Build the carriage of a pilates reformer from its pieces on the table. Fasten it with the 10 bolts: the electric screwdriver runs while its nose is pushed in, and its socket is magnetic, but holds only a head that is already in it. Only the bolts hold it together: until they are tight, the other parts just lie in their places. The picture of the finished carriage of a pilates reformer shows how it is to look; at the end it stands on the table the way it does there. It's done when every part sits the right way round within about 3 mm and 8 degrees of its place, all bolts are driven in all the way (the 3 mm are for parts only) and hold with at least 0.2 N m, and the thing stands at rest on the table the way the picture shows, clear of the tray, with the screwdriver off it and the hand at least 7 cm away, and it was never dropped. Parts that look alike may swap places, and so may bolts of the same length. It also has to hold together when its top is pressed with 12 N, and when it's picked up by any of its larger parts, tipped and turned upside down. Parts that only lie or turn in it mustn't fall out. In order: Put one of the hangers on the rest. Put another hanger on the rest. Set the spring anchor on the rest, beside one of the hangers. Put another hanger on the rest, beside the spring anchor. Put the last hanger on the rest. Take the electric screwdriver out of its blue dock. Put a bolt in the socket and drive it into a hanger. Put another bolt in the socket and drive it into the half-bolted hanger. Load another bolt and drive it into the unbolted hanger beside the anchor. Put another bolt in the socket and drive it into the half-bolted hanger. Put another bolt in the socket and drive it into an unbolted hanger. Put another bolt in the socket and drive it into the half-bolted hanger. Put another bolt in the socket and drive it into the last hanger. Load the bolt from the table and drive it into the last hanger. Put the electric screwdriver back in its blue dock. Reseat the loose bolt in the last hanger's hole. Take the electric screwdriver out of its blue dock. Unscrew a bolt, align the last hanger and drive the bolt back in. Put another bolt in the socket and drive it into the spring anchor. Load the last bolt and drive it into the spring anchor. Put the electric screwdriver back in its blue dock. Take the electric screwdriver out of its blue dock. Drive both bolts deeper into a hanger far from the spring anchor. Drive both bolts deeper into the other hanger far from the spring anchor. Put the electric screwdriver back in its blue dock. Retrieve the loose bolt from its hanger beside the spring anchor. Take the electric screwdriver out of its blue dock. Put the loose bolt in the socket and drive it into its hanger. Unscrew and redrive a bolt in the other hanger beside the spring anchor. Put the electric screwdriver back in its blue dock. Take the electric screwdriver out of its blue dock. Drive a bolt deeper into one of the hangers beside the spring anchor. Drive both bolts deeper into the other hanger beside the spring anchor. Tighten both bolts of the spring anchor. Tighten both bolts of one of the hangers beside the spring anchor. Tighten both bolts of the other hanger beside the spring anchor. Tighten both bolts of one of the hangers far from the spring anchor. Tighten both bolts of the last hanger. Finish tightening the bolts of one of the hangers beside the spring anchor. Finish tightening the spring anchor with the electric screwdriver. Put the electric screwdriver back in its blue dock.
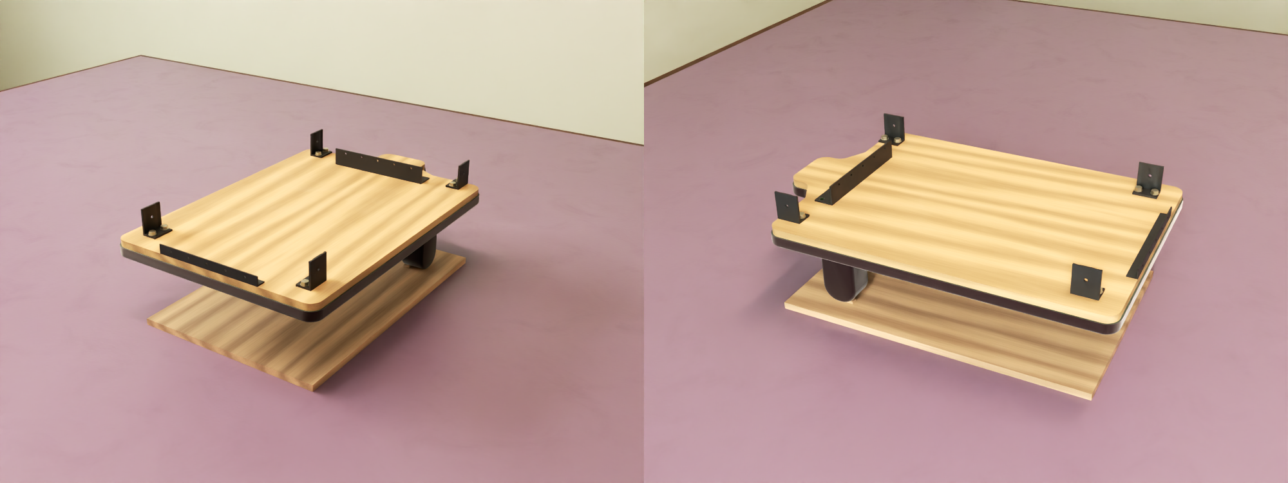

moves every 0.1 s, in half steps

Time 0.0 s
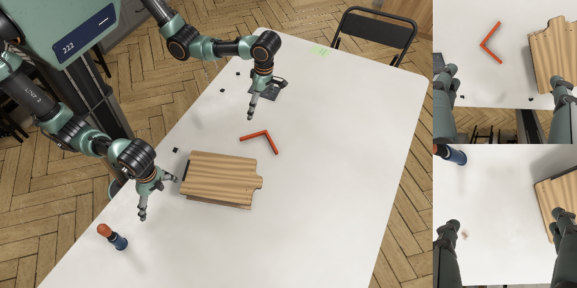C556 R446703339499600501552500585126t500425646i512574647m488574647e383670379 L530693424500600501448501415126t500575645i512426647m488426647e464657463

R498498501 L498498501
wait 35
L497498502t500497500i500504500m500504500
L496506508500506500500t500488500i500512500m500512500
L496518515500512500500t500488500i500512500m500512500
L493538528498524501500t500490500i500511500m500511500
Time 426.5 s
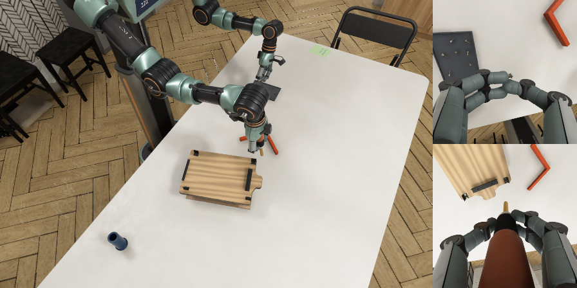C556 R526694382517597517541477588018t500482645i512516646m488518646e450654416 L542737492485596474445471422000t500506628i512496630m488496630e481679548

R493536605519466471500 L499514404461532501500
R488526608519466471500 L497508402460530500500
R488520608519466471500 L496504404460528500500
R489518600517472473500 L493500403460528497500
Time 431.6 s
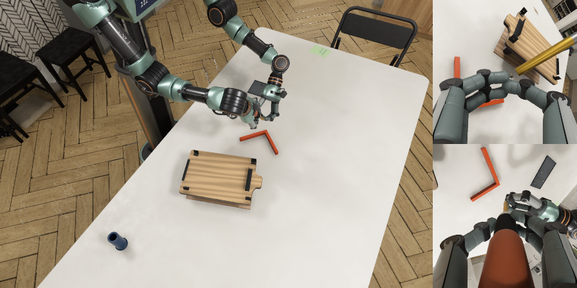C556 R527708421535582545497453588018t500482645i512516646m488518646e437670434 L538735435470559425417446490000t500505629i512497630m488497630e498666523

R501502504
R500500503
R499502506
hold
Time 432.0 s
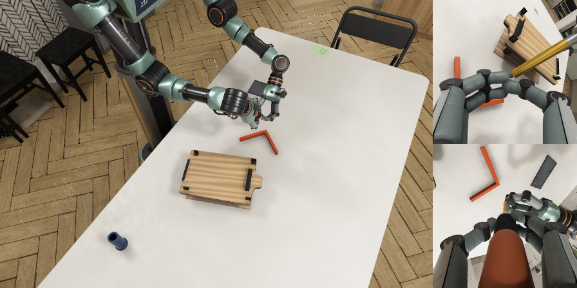C556 R528709421535582545497453588018t500482645i512516646m488518646e438670435 L538735435470559425417446490000t500505629i512497630m488497630e498666523

R499502506
hold
R500500503499498498500
R500500503489476486500
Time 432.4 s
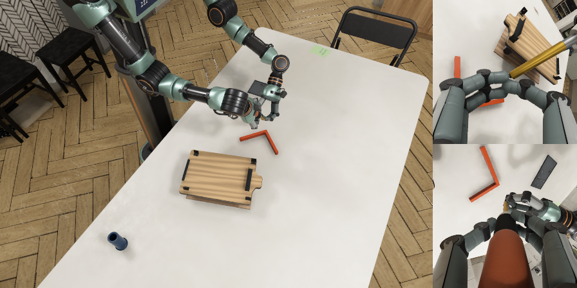C556 R528709422536582545496453588018t500482645i512516646m488518646e438670435 L538735435470559425417446490000t500505629i512497630m488497630e498666523

R500500503476448471500
R498498501470432463500
R501498502470434463500
R500498500490476487500
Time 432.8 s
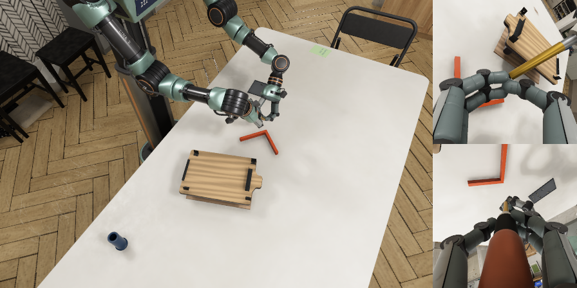C556 R528709421536582545451475584018t500482645i512516646m488518646e438670435 L538735435470559425417446490000t500505629i512496630m488497630e498666523

R497498502512530516500 Lt500496498m500503498
R497498502526564535500 Lt500498499i500502499m500502499
R496498505531572539500
R498498504533574541500 Li500503499
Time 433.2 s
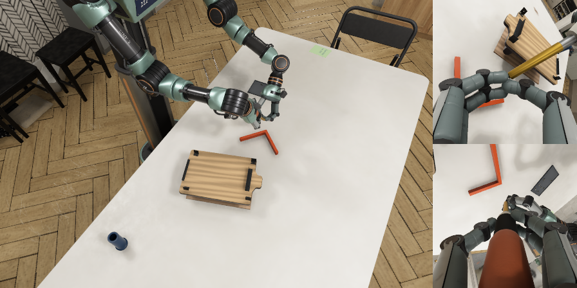C556 R528710421536582545486457589018t500482645i512516646m488518646e438670435 L538735435470559425417446490000t500505629i512496630m488497630e498666523

R498498504533576541500
R499496506533574541500
R499496506530568537500
R500496503511524512500
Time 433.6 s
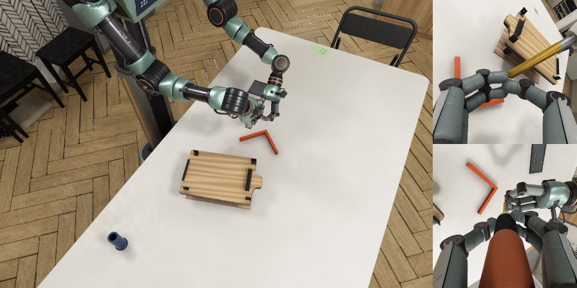C556 R528710422535582545543444571018t500482645i512516646m488518646e438670436 L538735435470559425417446490000t500505629i512496631m488497630e498666523

R500498503487472482500
R498496501474438465500
R498496501471430461500
R497494500479450471500
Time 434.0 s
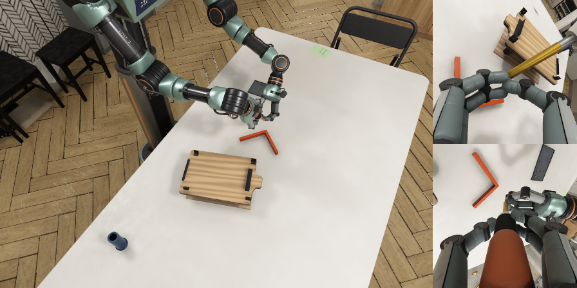C556 R528710422536582545509449586018t500481645i512516646m488518646e438670435 L538734435470559425417446490000t500505629i512496631m488497630e498666523

R497494500489476486500
R496492501498494497500
R497490500
R497492500
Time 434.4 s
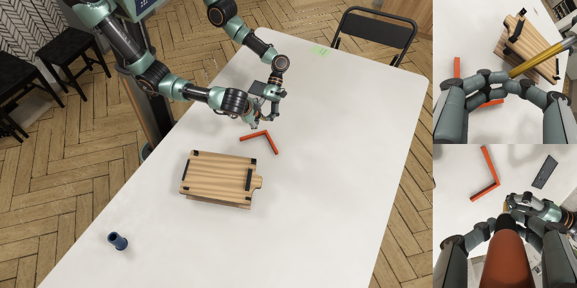C556 R528709421536582545496454588018t500481645i512516646m488518646e438670435 L538734435470559425417446490000t500506629i512497630m488497630e498666523

hold
hold
hold
hold
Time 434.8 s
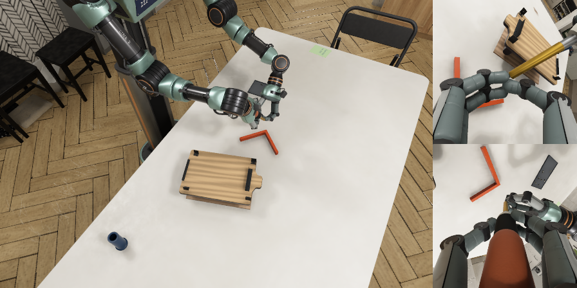C556 R528709421536582545497453588018t500482645i512516646m488518646e438670435 L538734435470559425417446490000t500506629i512497630m488497630e498666522

hold
hold
hold
hold
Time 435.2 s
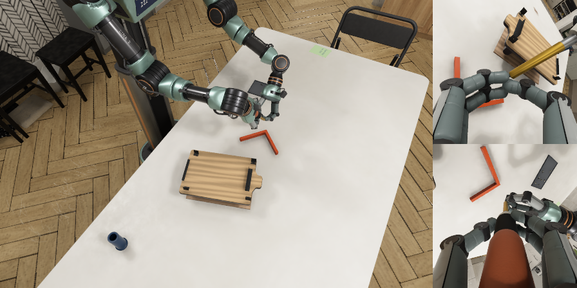C556 R528709421535582545497453588018t500482645i512516646m488518646e438670435 L538734435470559425417446490000t500506629i512497630m488497630e498666523

hold
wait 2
L497498502
hold
hold
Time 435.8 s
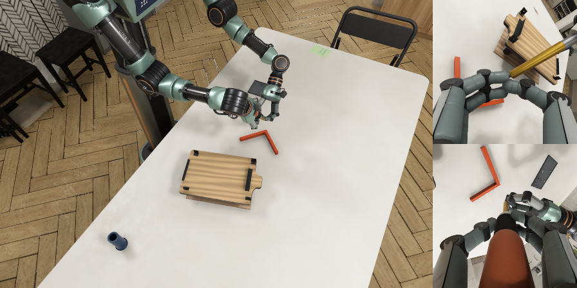C556 R528709421535582545497453588018t500482645i512516646m488518646e438670435 L538735435470559425417446490000t500506629i512497630m488497630e498666523

hold
hold
hold
hold
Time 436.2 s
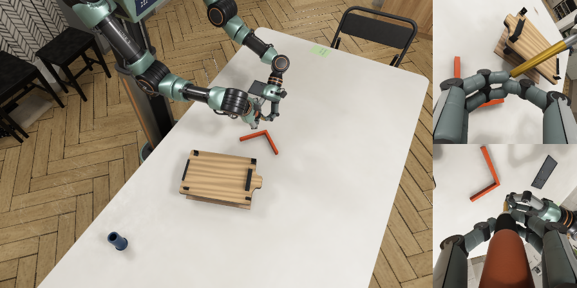C556 R528709421535582545497453588018t500482645i512516646m488518646e438670435 L538735435470559425417446490000t500505629i512497631m488497630e498666523

hold
hold
hold
hold
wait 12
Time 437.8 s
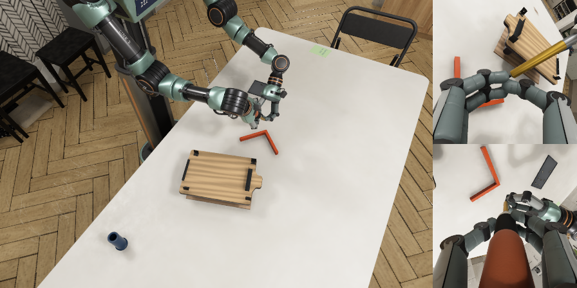C556 R528709421535582545497453588018t500482645i512516646m488518646e438670435 L538735435470559425417446490000t500505629i512497631m488497630e498666523

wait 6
L497498502t500499499i500500499m500500499
Lt500504500i500496500m500496500
Lt500508501i500491500m500491501
Lt500509501i500490500m500491501
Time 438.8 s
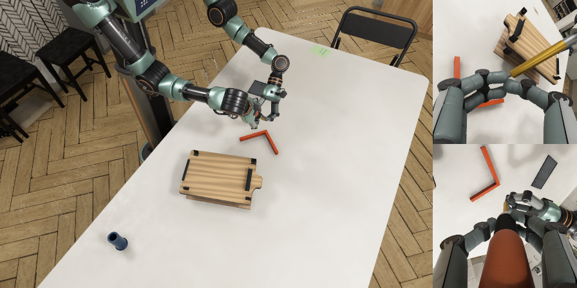C556 R528709421536582545497453588018t500482645i512516646m488518646e438670435 L538735435470559425417446490000t500508629i512494630m488494630e498666523

hold
hold
hold
Lm500499500
R496494498 L498500507500502497500
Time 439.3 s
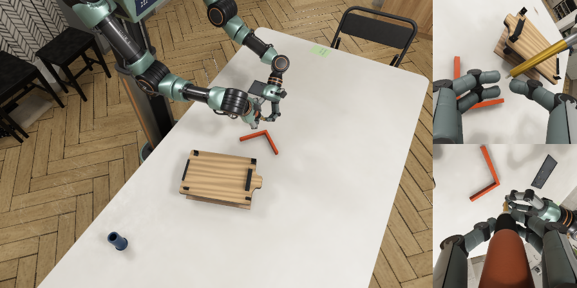C556 R528709421536582545496453588018t500482645i512516646m488518646e438670435 L538735435470559425417446490011t500514629i512486630m488487631e498666523

R494490495498500501500 L499508516502506493500
R493488483494502505500 L499520533507512485500
R493488470487502512500 L501532549512518476500
R492494452478502521500 L502544570516524468500
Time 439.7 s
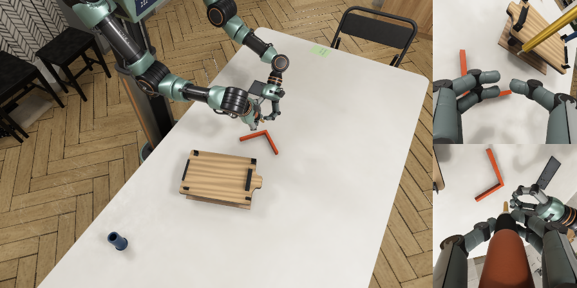C556 R527708418533585541499457590018t500482645i512516646m488518646e439669434 L539739441471565430411454494011t500515629i512486630m488487631e497667524

R494500435469504528500 L503550588519530466500
R491510424462506533500 L504550599523532463500
R489516424461504534500 L506546600524534465500
R486520433464502532500 L505544598525534467500
